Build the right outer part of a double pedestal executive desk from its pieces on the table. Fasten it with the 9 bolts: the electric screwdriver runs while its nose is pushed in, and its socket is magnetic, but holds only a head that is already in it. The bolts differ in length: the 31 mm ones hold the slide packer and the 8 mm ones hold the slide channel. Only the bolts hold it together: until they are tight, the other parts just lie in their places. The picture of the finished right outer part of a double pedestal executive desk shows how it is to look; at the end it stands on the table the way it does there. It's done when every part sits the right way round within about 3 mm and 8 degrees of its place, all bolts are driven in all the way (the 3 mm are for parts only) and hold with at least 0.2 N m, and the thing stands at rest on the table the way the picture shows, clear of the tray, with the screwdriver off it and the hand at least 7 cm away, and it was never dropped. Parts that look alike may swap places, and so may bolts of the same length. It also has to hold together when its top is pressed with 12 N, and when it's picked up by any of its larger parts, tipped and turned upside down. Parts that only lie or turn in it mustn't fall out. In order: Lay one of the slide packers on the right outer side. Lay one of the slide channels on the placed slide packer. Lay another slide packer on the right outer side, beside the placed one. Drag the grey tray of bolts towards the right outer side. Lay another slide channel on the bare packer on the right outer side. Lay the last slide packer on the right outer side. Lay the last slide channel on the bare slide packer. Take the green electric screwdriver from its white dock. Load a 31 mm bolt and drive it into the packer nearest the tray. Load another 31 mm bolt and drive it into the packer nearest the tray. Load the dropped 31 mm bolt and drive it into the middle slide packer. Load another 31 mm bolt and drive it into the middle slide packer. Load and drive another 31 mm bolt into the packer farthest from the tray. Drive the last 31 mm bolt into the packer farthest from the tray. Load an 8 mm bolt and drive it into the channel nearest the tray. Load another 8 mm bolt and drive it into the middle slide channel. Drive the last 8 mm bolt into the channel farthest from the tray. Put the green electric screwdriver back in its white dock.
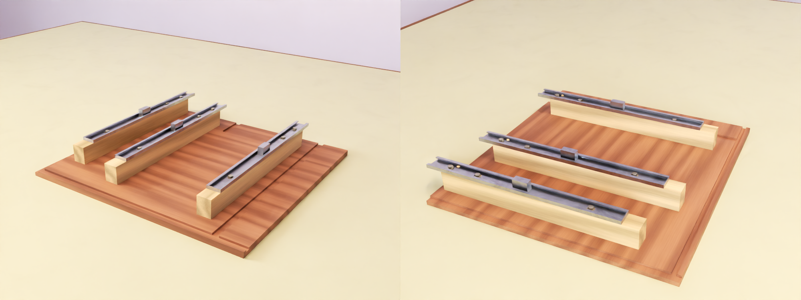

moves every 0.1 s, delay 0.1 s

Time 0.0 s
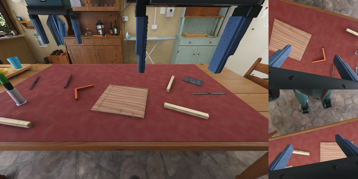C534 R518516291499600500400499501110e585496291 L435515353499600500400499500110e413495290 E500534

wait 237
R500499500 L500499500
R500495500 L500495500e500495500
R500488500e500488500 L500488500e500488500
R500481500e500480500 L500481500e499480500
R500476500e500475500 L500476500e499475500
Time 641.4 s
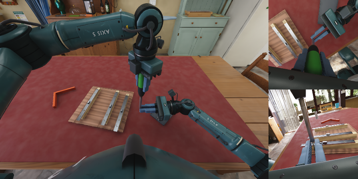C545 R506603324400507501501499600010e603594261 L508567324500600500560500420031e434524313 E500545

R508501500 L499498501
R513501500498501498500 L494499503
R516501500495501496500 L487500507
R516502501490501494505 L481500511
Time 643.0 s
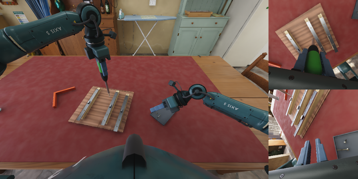C545 R523611327426568502559563551014e617568274 L461569353501600499560499420031e404529304 E500545

R508507501483519484500 L463503522
R509506501484520484500 L464504521
R509506502486520485500 L467506520
R508507502487521485500 L473508517
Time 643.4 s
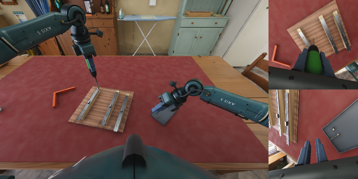C545 R527614328445584503583554514014e615565280 L445571363501600499560499420031e401531302 E500545

R508507501488522485500 L480508513
R508506501489523484500 L487508508
R507506501491523484500 L493508504
R507507501493524484500 L498506502
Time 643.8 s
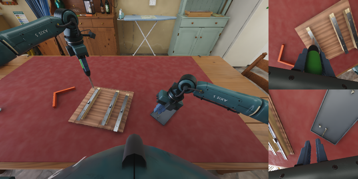C545 R530617329467594502591533476014e610564286 L437575368501600499560499420031e401532302 E500545

R507507501494524485500
R507507500495524485500 L501500500
R506508500497522486500
R504510500498517489500
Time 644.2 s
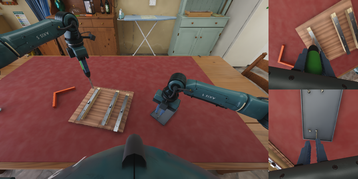C545 R533620329490599502581509442014e604565292 L436577368501600499560499420031e401533302 E500545

R503511500499512492500
R502511500499507495500
R501510500
R500507500500501500500
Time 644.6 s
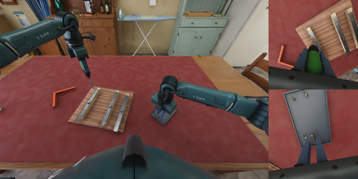C545 R535625329500600501571500430014e601567293 L436577368501600499560499420031e401533302 E500545

R500505500
hold
hold
hold
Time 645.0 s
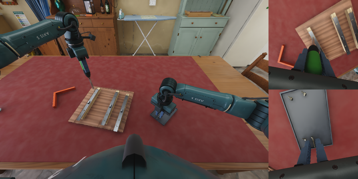C545 R535626329500600501571500429014e601567293 L436577368501600499560499420031e401533302 E500545

hold
hold
hold
hold
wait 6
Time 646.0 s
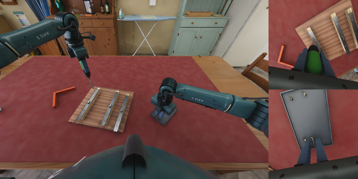C545 R535626329500600501571500429014e601567293 L436577368501600499560499420031e401533302 E500545

hold
hold
hold
hold
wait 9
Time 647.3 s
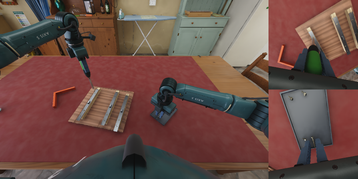C545 R535626329500600501571500429014e601567293 L436577368501600499560499420031e401533302 E500545

hold
hold
hold
hold
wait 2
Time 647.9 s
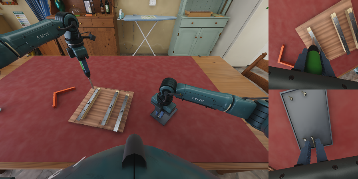C545 R535626329500600501571500429014e601567293 L436577368501600499560499420031e401533302 E500545

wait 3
L500502499
L500506499
L500507499
L500505500
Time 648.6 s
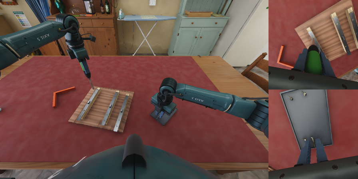C545 R535626329500600501571500429014e601567293 L437579368501600499560499420031e400534302 E500545

hold
hold
hold
hold
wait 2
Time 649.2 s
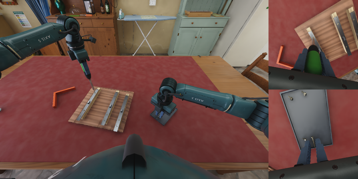C545 R535626329500600501571500429014e601567293 L436580368501600499560499420031e400534302 E500545

hold
hold
hold
hold
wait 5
